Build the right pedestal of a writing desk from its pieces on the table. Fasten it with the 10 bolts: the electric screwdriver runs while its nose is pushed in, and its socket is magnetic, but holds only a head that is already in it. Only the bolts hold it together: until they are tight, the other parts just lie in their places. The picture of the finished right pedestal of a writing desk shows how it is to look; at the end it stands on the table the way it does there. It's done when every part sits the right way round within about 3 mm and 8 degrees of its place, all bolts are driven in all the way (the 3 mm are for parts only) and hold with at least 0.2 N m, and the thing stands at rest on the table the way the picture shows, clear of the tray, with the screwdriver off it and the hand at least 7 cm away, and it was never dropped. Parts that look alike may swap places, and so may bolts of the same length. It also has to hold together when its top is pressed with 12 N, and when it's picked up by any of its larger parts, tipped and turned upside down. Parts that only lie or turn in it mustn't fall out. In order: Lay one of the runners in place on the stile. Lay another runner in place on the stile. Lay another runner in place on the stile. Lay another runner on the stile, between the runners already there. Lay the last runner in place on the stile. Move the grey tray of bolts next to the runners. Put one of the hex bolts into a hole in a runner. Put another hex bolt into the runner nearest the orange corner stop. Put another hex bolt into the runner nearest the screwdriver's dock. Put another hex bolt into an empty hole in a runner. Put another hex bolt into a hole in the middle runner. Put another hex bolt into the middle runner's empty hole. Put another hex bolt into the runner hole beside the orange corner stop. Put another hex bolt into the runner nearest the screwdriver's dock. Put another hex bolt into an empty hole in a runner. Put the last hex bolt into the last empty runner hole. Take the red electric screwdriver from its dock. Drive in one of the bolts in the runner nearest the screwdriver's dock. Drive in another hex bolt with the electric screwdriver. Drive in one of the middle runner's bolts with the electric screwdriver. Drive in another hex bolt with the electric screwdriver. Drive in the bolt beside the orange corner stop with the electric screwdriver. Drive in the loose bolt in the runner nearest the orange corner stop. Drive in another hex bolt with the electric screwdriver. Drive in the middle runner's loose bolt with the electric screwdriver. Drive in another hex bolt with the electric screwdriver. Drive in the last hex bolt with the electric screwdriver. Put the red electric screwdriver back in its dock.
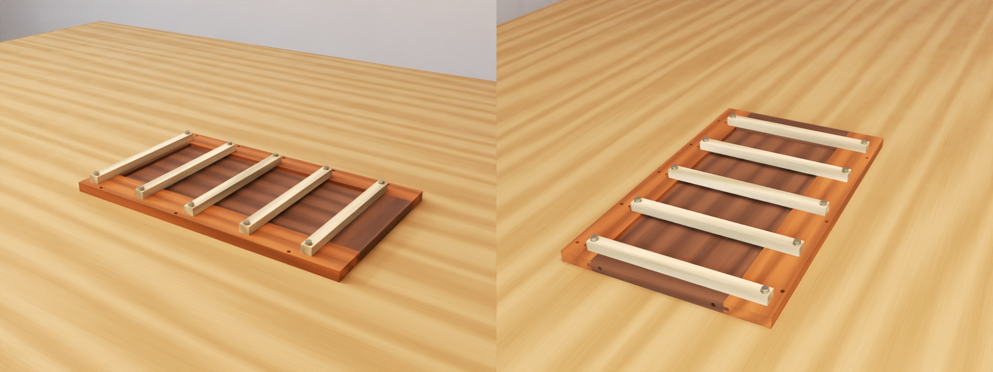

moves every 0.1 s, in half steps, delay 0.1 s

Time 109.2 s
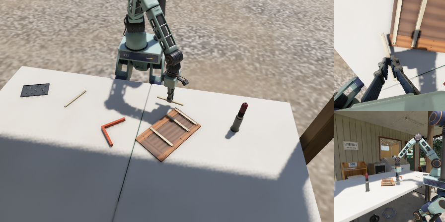C548 R520743484500600502463502407010e478611534

R498502405497524501500
R499500403497524501500
R499500403498524499500
R496498404498522499500
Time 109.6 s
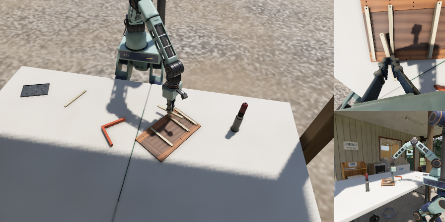C548 R519743464500600502447501415010e479620524

R494500410498522499500
R497504419497520501500
R498512439497514501500
R499520459498510499500
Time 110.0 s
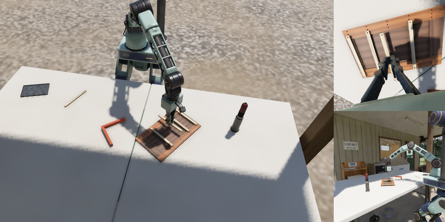C548 R518743445500600502434501425010e481631515

R500522478
R501520492
R501516498
R499510502
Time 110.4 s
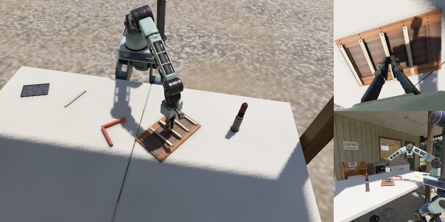C548 R518748441501600501432501427010e482637511

hold
hold
R500500500
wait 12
R500502500
R500504500
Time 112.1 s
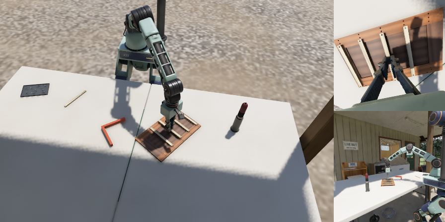C548 R518749441501600501432501427010e482637511

R500504500
R502504501
R502504501
R500504500
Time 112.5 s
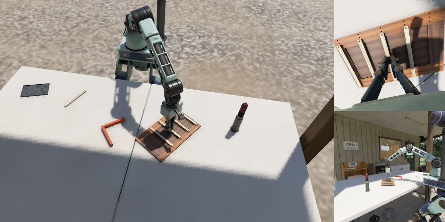C548 R518750441501600501432501427010e482637510

hold
R500502500
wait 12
R500502500499500502515
R500502500499500502508
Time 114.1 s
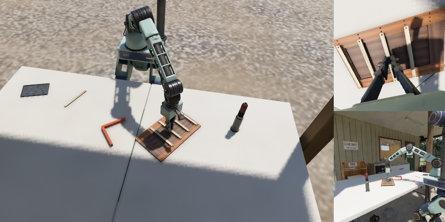C548 R518750441501600501432501427010e482637510

hold
hold
hold
hold
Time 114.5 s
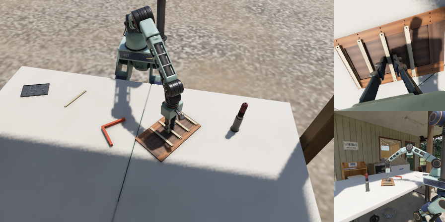C548 R518750441500600500432500427025e483637510

hold
hold
hold
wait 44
R500496500
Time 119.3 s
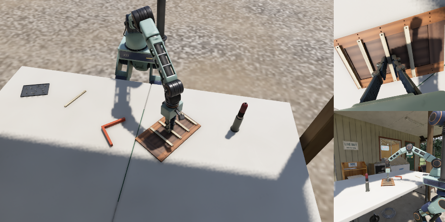C548 R518750441500600500432500427018e483637510

R500490500
R495484502
R487474506
R472470513
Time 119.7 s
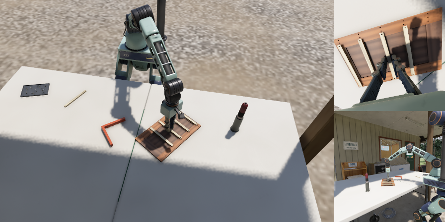C548 R518748441500600500432500427018e482636511

R449474521501498498500
R426484529501496498506
R411490536
R405496540502496501500
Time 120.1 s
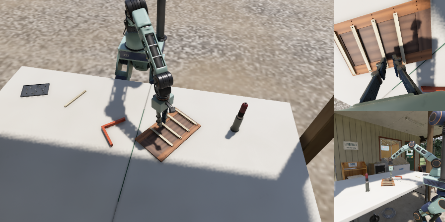C548 R505743446501600500433501425025e475628515

R405500540
R406502539502496501500
R406500539
R406500539500496500500
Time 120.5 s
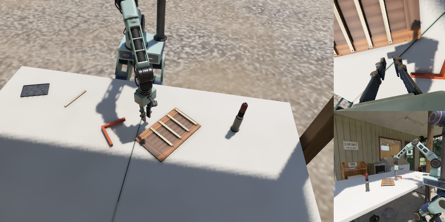C548 R484743455501600500436501424024e464620522

R405500540
R408500539502496501500
R408500539
R408500539501496503500
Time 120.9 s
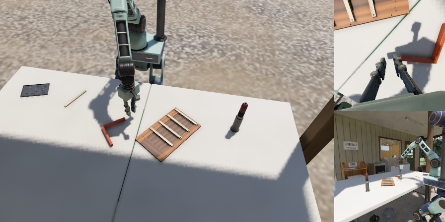C548 R464743463501600500438501422024e455615529

R405498540499496502500
R405500540500496500500
R403500540
R406500539502496501500
